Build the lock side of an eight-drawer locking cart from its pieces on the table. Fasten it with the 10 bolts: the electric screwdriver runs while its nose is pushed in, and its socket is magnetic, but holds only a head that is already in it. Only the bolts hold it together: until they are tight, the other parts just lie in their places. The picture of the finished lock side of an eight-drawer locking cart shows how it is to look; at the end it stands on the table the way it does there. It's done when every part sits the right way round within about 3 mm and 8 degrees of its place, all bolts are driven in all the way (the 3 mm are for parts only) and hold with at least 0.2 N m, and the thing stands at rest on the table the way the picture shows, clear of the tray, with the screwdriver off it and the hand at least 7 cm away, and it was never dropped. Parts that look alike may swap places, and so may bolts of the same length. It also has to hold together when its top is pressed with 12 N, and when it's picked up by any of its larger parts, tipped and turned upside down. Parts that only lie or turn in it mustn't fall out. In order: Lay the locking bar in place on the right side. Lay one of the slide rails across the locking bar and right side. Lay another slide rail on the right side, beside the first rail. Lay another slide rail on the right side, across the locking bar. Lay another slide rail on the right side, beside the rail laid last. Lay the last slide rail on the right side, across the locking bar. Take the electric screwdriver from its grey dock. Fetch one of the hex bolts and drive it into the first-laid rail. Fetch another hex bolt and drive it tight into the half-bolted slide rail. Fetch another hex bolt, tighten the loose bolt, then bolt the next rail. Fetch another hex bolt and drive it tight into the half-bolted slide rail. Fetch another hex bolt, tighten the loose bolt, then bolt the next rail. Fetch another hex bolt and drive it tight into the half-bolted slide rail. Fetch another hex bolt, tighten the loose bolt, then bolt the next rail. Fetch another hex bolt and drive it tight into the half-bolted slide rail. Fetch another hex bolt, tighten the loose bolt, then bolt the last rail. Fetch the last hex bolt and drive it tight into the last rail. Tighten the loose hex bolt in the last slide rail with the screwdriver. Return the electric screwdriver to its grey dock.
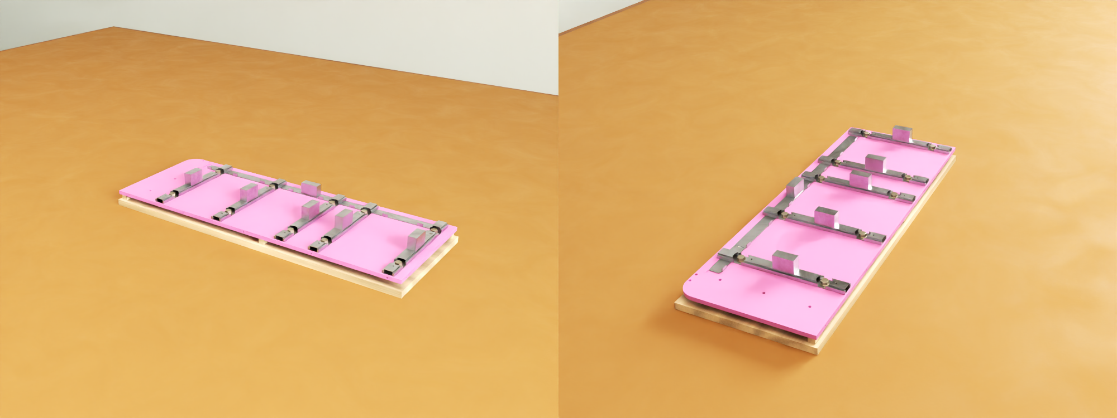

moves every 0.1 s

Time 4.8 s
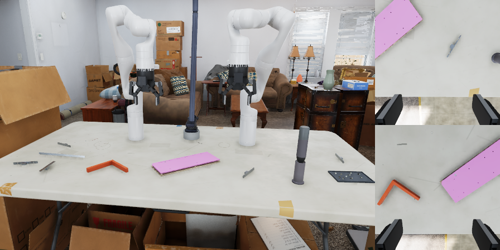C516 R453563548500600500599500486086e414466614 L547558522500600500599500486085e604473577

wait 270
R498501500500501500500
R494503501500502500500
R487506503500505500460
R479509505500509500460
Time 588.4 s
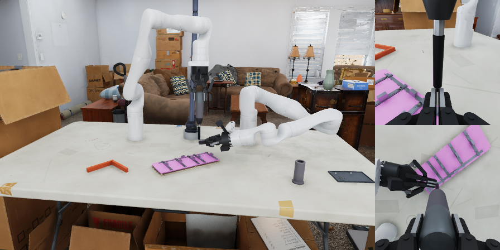C516 R514559570500600500401500515037e457469623 L516613568411524539540498592002e663585556

R501499500501517500500
R501499500500511500500
R500498500500505500500
hold
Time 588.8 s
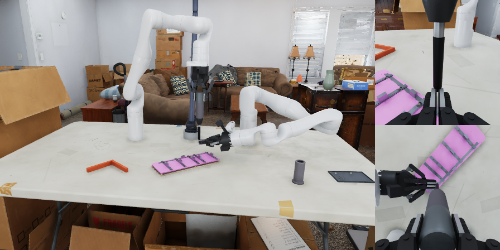C516 R515560570500600501405499532037e458469623 L516613568411524539540498592002e663585556

hold
hold
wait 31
L500501500500500500504
hold
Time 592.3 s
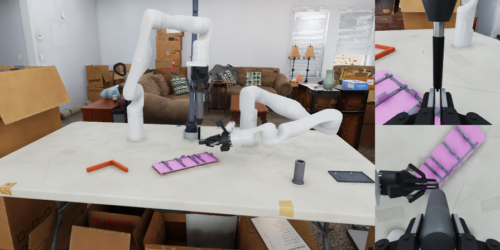C516 R515560570500600501405500532037e458469623 L516613568411524539540498592010e663585556

hold
hold
hold
L504498498
L510497496500500499500
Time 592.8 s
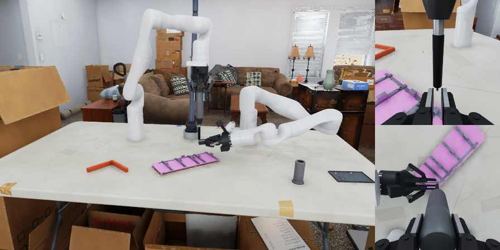C516 R515560570500600501405500532037e458469623 L516613568411524539540498592010e663585556

L521496491501499498500
L530496488502499496500
R500498500 L540496484505498491500
R500496500 L545497484508497487500e519458520
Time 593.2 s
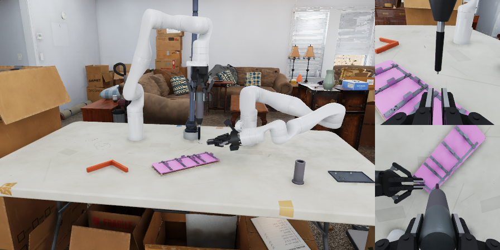C516 R515560570500600501405499532037e458469623 L526612564412527538538494592010e670577563

R500495496 L550498482510495483500
R499496492500501500500 L552499482511493481500
R498500487 L553499481511492480500
R498505485500502500500 L553501481512491480504
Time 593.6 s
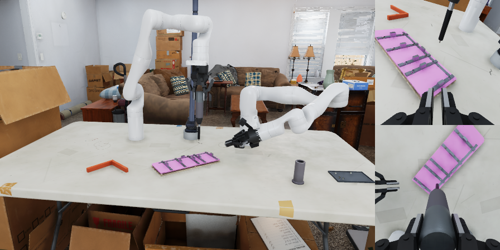C516 R514559567500600501405499533037e459470621 L547611556417543535526473593010e676554572

R497510482 L552502481511490479500
R496513479500502500500 L552503482511489479500e495448515
R496515479500503500500 L552503482510488479500
R496514479 L553503482509487480497
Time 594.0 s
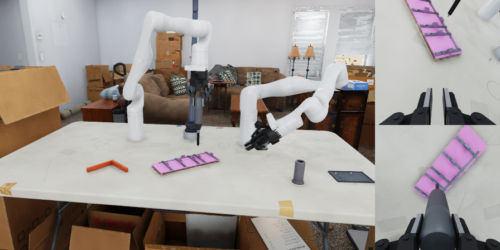C516 R513564558499600501407499536037e461473616 L571612547428563531497454589014e675532579

R497515481500502499500 L553502482509486480500
R497515483499502499500 L553503484508485480507
R498514487499502500500 L553504484507484480500
R499513489 L553504485507483480500e484466508
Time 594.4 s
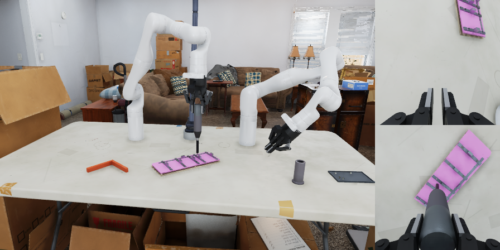C516 R512571552500600501408500538037e463475612 L593613540442578524465449579011e669515584

R499511491500501500500 L552504486506483480500
R499511495 L552503488504482481500
R500509499 L553504488503481481500
R500507500 L555504488503480481500e484477505
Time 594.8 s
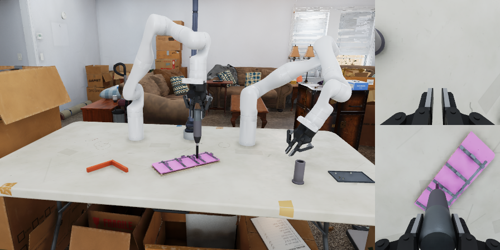C516 R511576549500600501408500539037e464477609 L615615534459590517433458562011e662503587

R500505500 L554504488501480482500
R500503500 L555505489500480482500
L555507490499480483500
L553508490498480484500
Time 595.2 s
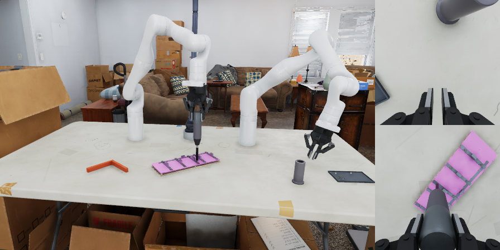C516 R511578549500600501408500539037e465477609 L635617530476597510412474541011e657496588

L550509491497481485500
L545509490497482487500e494495497
L537511492497485489500
L527514495497489492500
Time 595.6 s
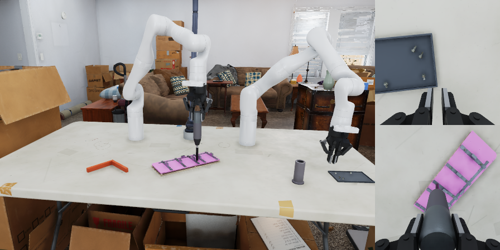C516 R511578549500600501408500539037e465477609 L658621525495600502401495513011e654494587

L513515498
L505512500499498498500
L499507500
L499503500
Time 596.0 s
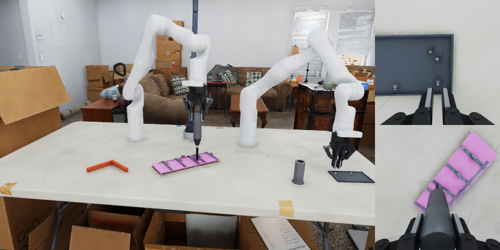C516 R511578549500600501408500539037e465477609 L661626525499600500400499508011e654495585

hold
hold
hold
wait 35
R500500500 L500503500
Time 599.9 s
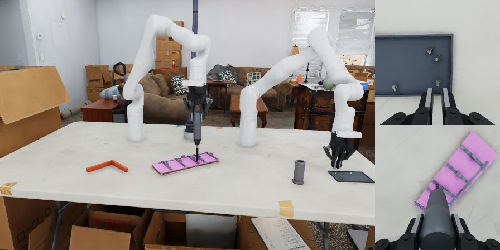C516 R511578549500600501408500539037e465477609 L661626525499600500400499508011e654495585

R499501501 L500507500
R499502501 L499511500
R500501500 L499512500
R500500500 L499511500
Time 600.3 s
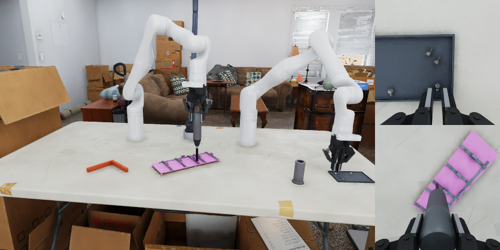C516 R511579549500600500408500539037e465477609 L661630525499600500400499508011e655497584

R500500500 L500509500
R500500500
L500502500
L500500500500500500497
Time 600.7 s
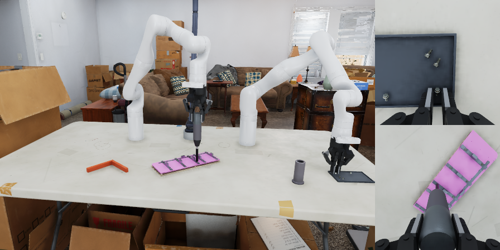C516 R511580549500600501408500539037e465477609 L661632525499600500400499508011e656498583

hold
hold
L500500500500500500497
hold
